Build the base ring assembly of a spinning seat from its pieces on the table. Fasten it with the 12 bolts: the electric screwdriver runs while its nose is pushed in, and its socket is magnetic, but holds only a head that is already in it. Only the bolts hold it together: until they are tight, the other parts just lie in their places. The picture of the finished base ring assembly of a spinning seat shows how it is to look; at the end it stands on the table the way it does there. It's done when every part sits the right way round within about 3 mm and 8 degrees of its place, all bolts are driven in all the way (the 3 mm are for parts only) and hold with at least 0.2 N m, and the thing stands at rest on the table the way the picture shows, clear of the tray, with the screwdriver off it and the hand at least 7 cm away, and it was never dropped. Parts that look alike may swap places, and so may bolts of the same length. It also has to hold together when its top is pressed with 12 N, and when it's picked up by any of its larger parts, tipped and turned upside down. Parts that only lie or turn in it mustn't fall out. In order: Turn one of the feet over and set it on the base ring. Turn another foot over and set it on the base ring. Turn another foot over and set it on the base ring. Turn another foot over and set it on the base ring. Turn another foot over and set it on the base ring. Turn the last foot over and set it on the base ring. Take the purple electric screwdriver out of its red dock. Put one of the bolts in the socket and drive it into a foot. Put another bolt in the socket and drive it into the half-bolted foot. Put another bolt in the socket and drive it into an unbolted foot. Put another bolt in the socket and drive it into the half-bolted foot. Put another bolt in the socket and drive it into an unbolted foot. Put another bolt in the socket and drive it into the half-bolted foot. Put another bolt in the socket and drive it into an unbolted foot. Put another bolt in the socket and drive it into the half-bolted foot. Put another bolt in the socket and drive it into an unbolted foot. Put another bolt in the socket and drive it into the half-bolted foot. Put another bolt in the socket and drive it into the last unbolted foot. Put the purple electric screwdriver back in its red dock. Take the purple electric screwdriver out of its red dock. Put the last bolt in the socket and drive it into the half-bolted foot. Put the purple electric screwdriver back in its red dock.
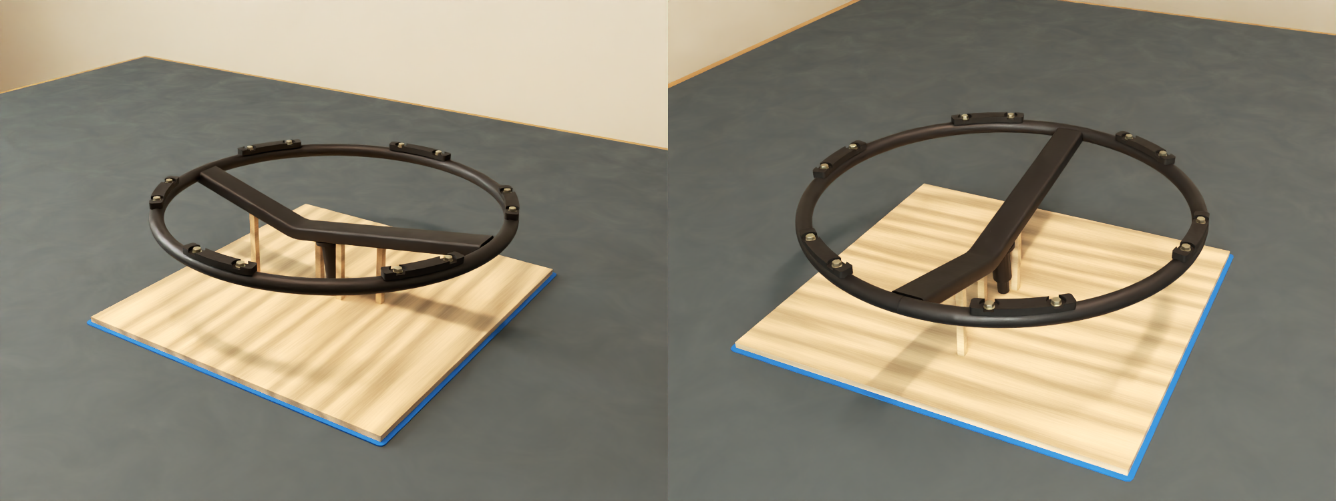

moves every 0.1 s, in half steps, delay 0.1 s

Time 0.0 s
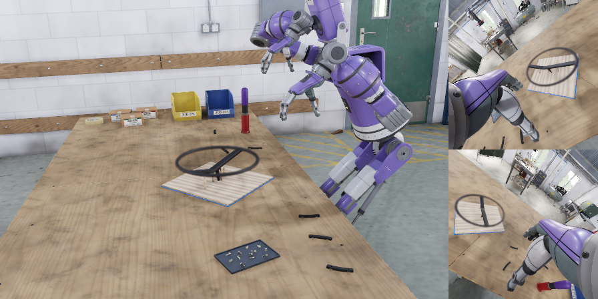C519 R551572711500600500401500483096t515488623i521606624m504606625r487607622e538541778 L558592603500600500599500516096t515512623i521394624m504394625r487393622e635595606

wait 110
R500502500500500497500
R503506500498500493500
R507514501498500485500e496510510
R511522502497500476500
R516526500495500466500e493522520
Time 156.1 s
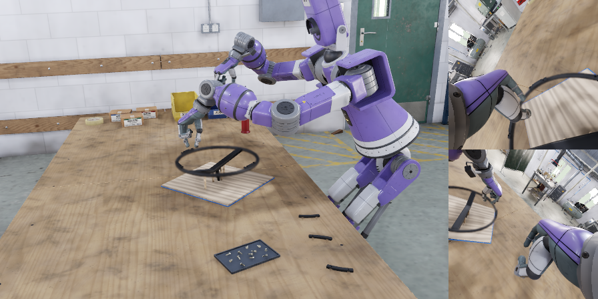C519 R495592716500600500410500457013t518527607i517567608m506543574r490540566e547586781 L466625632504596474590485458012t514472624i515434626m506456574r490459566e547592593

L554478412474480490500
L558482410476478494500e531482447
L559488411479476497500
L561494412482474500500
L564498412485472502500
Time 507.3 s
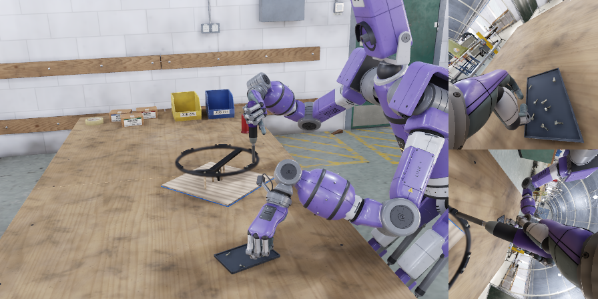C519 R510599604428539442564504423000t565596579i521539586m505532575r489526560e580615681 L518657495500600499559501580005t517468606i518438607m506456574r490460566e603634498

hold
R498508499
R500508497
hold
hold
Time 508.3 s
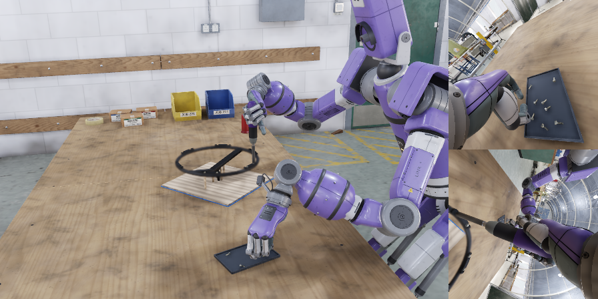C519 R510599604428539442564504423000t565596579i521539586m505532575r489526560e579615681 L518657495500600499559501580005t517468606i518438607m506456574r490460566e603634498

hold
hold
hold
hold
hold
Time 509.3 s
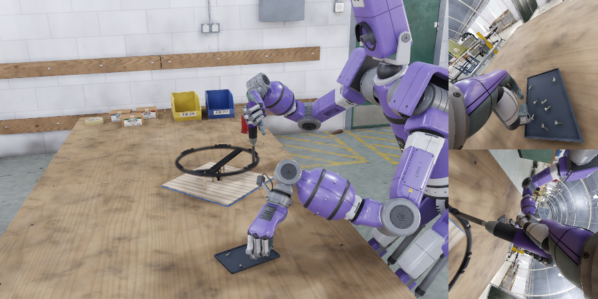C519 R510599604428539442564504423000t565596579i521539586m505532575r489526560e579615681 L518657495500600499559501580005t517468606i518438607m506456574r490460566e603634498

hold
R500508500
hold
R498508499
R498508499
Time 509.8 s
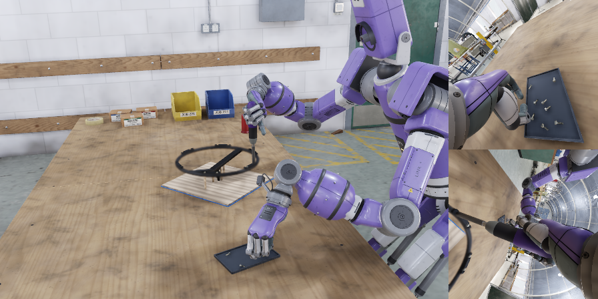C519 R510599604428539442564504423000t565596579i521539586m505532575r489526560e580615681 L518657495500600499559501580005t517468606i518438607m506456574r490460566e603634498

hold
hold
R500506500
hold
R500508500
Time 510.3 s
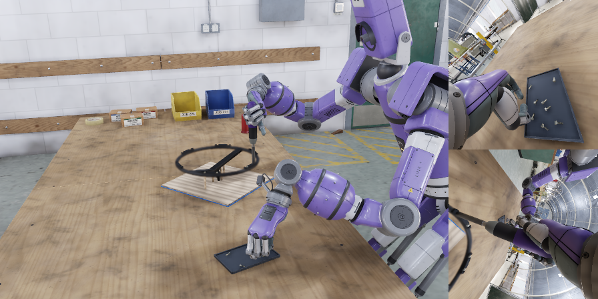C519 R510599604428539442564504423000t565596579i521539586m505532575r489526560e580615681 L518657495500600499559501580005t517468606i518438607m506456574r490460566e603634498

hold
hold
R498508499
hold
hold
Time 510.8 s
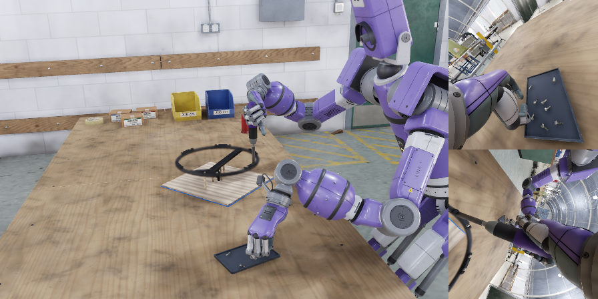C519 R510599604428539442564504423000t565596579i521540586m505532575r489526560e580615681 L518657495500600499559501580005t517468606i518438607m506456574r490460566e603634498

hold
hold
hold
R498510499
hold
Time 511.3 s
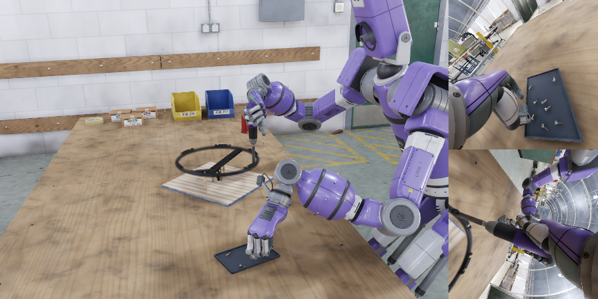C519 R510599604428539442564504423000t565596579i521540586m505532575r489526560e580615681 L518657495500600499559501580005t517468606i518438607m506456574r490460566e603634498

hold
hold
hold
hold
hold
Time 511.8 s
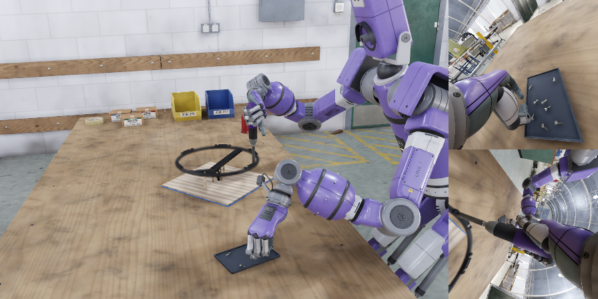C519 R510600604428539442564504423000t565596579i521540586m505532575r489526560e580615681 L518657495500600499559501580005t517468606i518438607m506456574r490460566e603634498

hold
hold
hold
hold
hold
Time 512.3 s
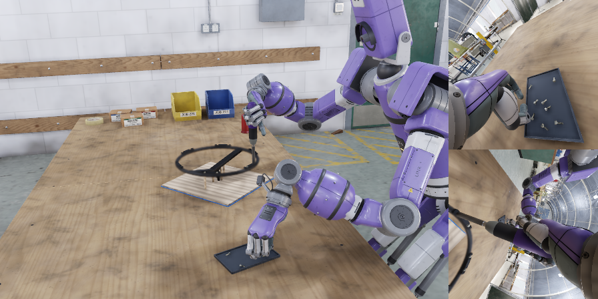C519 R510600604428539442564504423000t565596579i521540586m505532575r489526560e580615681 L518657495500600499559501580005t517468606i518438607m506456574r490460566e603634498

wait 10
L499500502
R498504499 L492504506500502500500
R498500499 L485508511500506500500
R498496499 L478514516501508498500
R500494500 L477518514501508498500
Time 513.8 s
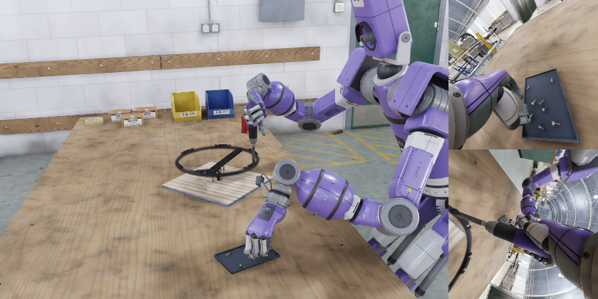C519 R510599604428539442564504423000t566596579i521540586m505532575r489526560e579615680 L517658496500600499562501579005t517468606i518438607m506456574r490460566e602634499

R500490500 L482518511
R500480500 L493516505
R500464500 L499510502
R502460501
R502464501
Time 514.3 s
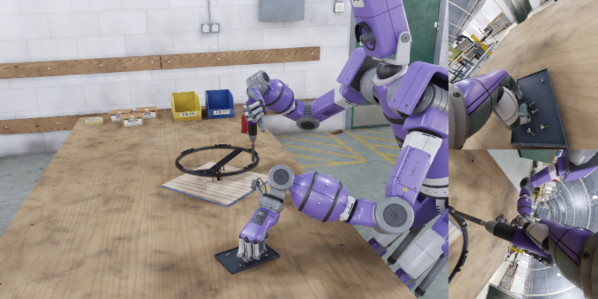C519 R509594603428538442564504423000t566596579i521540586m505532575r489526560e577613680 L514662498500600500564500577005t517468606i518438607m506456574r490460566e600634501

R502474501
R500486500
R500494500
hold
hold
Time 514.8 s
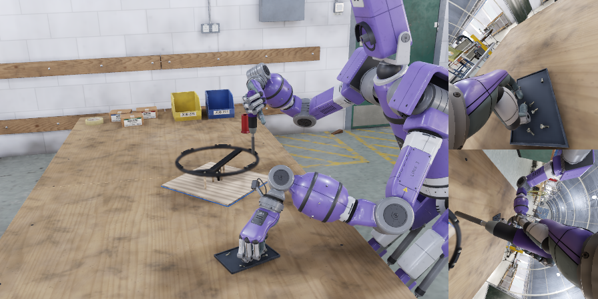C519 R510589604428538442564504423000t566596579i521540586m505532575r489526560e575611680 L514662498500600500564500577005t517468606i518438607m506456574r490460566e601634501

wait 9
L502502501
L502504501
hold
L500502500
L500502500
L500504500
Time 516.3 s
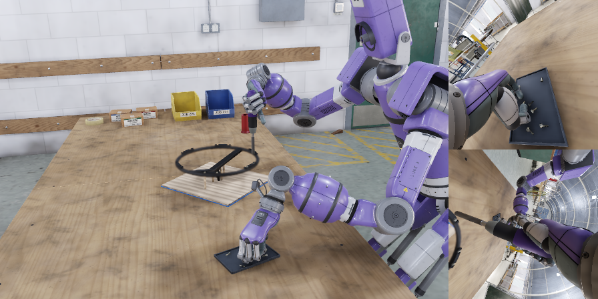C519 R510589604428538442564504423000t566596579i521540586m505532575r489526560e575611680 L514663499500600500564500577005t517468606i518438607m506456574r490460566e601634501

L501504498
hold
L500500500i500500501
hold
L500500500
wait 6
L500502500
Lt500497500i500503500
Lt500495500i500505500
hold
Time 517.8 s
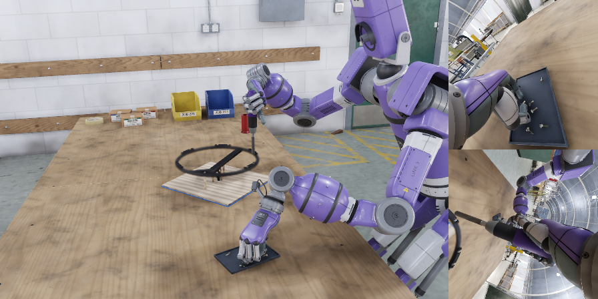C519 R510589604428538442564504423000t566596579i521540586m505532575r489526560e575611680 L514663498500600500564500577003t517466606i518440608m506456574r490460566e601634501

Li500505500
Li500504500
Lt500499500i500504500
Lt500498500i500504500
Lt500497500
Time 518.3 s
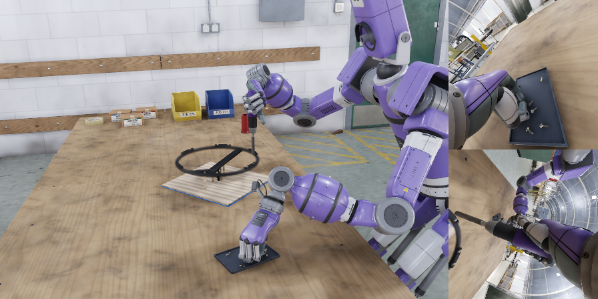C519 R510589604428538442564504423000t566596579i521540586m505532575r489526560e575611680 L514663498500600500564500577000t517462606i519446607m506456574r490460566e601634501

Lt500496500
Lt500500499i500501500
Lt500498498i500503498m500500498r500500499
Lt501497497i501504497m500500497r500500497
Lt501497498m500500497
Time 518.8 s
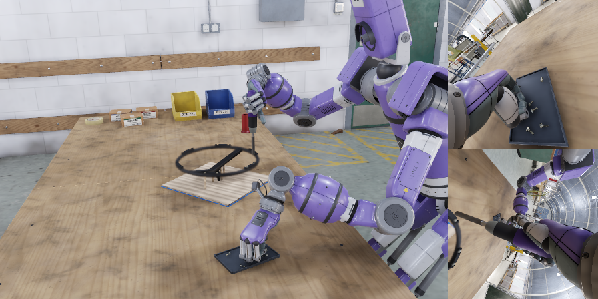C519 R510589604428538442564504423000t566596579i521540586m505532575r489526560e575611680 L514663498500600500564500577000t517461606i519448607m506456573r490460565e601634501

Lt501496498i501504498m500500497r500500497e502524547
L500498500t501492497i502508496m500500497r500500497
L502494501t501489494i502511493m500500497
L501488498m500500497r500499497
L501488498t502488493i500511493m500500497r500499497
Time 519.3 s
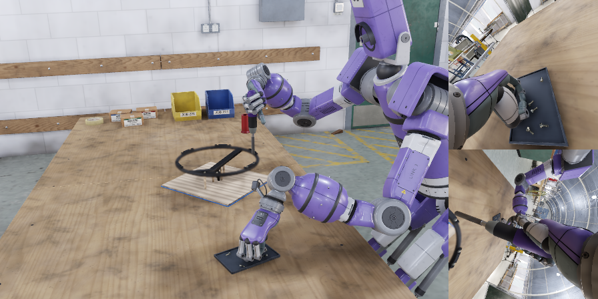C519 R510589604428538442564504423000t566596579i521540586m505532575r489526560e575611680 L514662498500600500564500577000t517460606i521448608m506456568r490460560e601637506

L500488500m500500497
L500488500m500500497r500499498
L500490500i503512492
Lm500499498r500499499
Lr500499499
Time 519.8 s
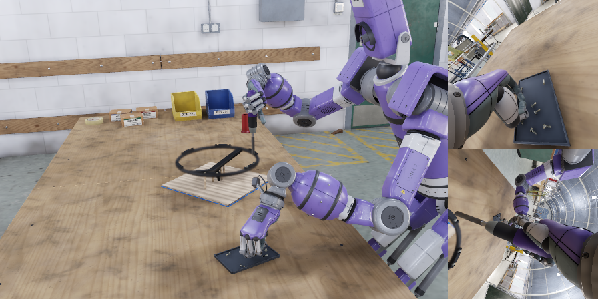C519 R510589604428538442564504423000t566596579i521540586m505532575r489526560e575611680 L514659498500600500564500577000t517460606i519448608m507456564r490458557e600636506

Lm500499499r500499499
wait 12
Li503512491
hold
hold
hold
hold
hold
hold
hold
hold
hold
Lt503488494
hold
hold
hold
hold
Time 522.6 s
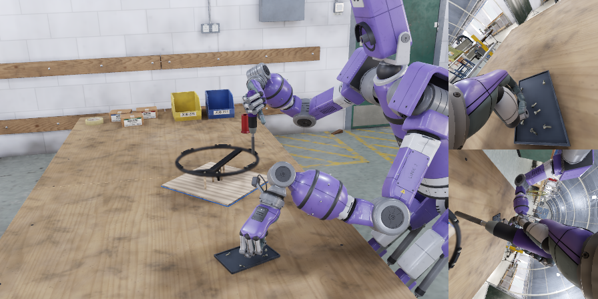C519 R510589604428538442564504423000t566596579i521540586m505532575r489526560e575611680 L514659498500600500564500577000t517460606i519448608m507455563r490457556e600636506

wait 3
L500496500
L499484502
R502498501 L493468505498506499500
L477454511495522493500
L456442520492540485500
L441440531489554479500t502489494
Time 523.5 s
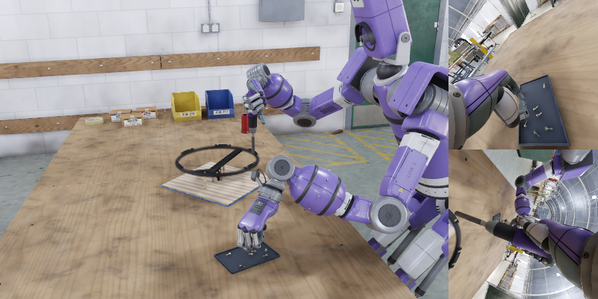C519 R510589604428538442564504423000t566596579i521540586m505532575r489526560e575611681 L512654499502600498568500573000t517460606i519448608m507455563r490457556e597634506

L439442537487562478500
L436444540486566480500
L437446538486566480500
L440448538486566480500
L444448539486566480500
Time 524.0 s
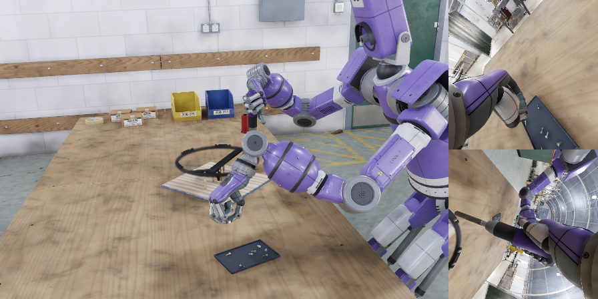C519 R510589604428538442564504423000t566596579i521540586m505532575r489526560e575611681 L495638508517596479597488523000t518460606i519448608m507455563r490457556e575615506

L450450541485566484500
L457456542485568490500
L469462545486568495500
R497498497500500497500 L479468548486568501500
R489496488497502495500 L488472550485568505500
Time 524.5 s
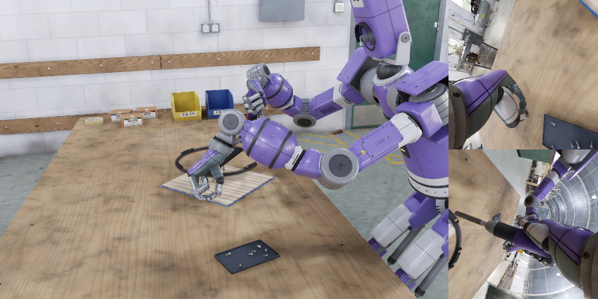C519 R510589604428538442564504423000t566596579i521540586m505532575r489526560e575611680 L484626519508590457592477467000t518460606i519448608m507455563r490457556e567603510

R477494472495506490500 L496478550484566510500
R459492450492510482500 L505482552482566514500
R445492433489514477500 L515492553480564520500
R438494422487516472500 L529500552476560524500i503512490
R437492418490516472500 L543508551474554533500
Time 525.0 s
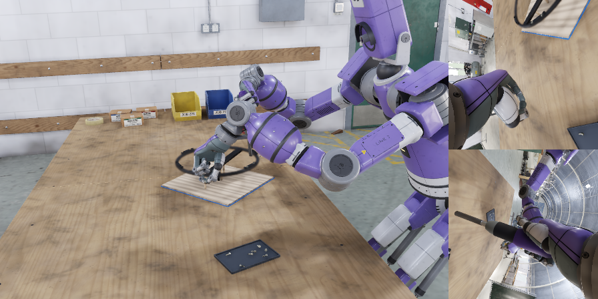C519 R500588592429544445557489419000t566596579i521540586m505532575r489526560e564611669 L483621532468579448562476425000t518460606i519448608m507455563r490457556e571608507

R433488412493514472500 L556516552471548539500e561552452
R432486411497514473500 L563524550473544543500
R432484411501514474500 L565526547472542544500
R434484415506512478500 L559526542476536540500
R435484416509512481500 L543520533484526531500
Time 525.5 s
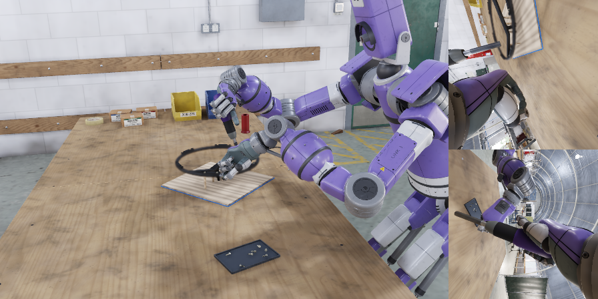C519 R482586570435558451543475413000t566596579i521540586m505532575r489526560e549601647 L497624545424546454536472411000t518460606i519448608m507455563r490457556e588621495

R435488419510514482500 L525514520490516520500
R435488419512514484500 L512506508495508509500
R452496431512510486500 L503502503
R483514453509506492500
R506530478505504497500 L500500500500500500500
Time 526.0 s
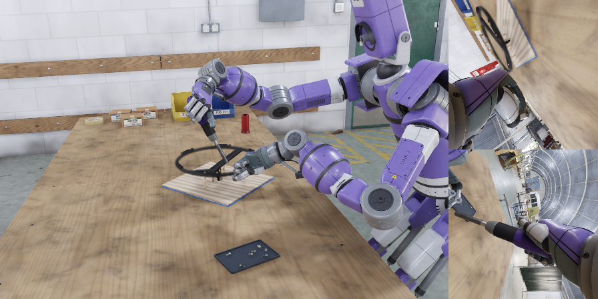C519 R468585551440571463531478408000t566596579i521540586m505532575r489526560e542585626 L501626549415534460531470410000t518460606i519448608m507455563r490457556e592623493

R515534492
R513522498500502500500
hold
R503500500
hold
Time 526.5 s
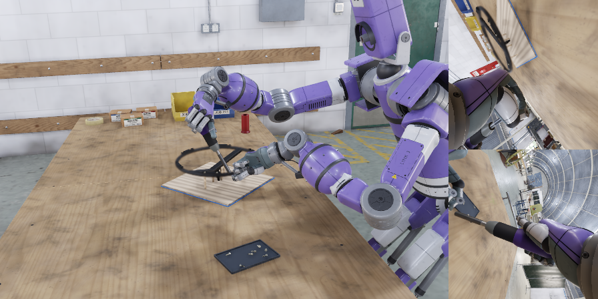C519 R470591549439571465529479407000t566596579i521540586m505532575r489526560e543590628 L501626549415534460531470410000t518460606i519448608m507455563r490457556e592623493

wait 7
Li503513490
hold
hold
hold
hold
hold
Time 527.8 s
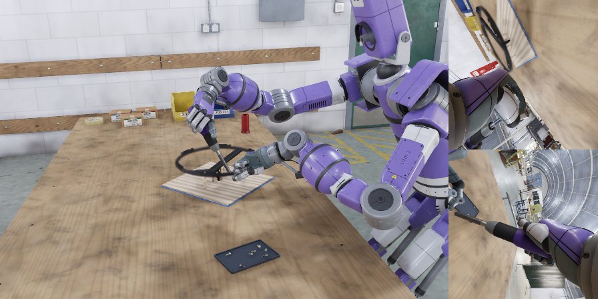C519 R470591549439571465530479407000t566596579i521540586m505532575r489526560e543590628 L501626549415534460531470410000t518460606i519448608m507455563r490457556e592623493

L497498500
L492492501
L489488501
L490488502
L493488502
L496488502t501490495
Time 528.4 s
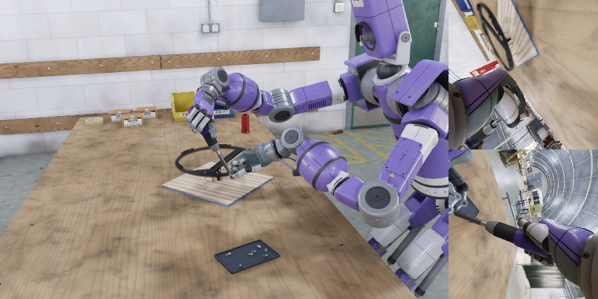C519 R470591549439571465530479407000t566596579i521540586m505532575r489526560e543590628 L499624550415534460531470410000t518460606i519448608m507455563r490457556e590622494

L497492500
hold
L500498500
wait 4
L499500502
hold
